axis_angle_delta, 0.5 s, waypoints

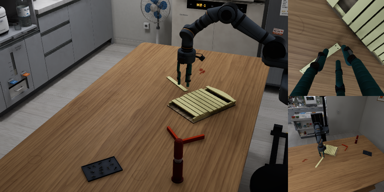R 666 -20 55, 3 -1 -100, -82 58 -3, 46. Base. Camera 183 1660 945, 35 -80 -49, -92 -39 -2

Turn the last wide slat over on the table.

position: -1.4 0.7 -4.2; rotation: 0.09 0.30 -0.95 5.2; gripper: 4.6
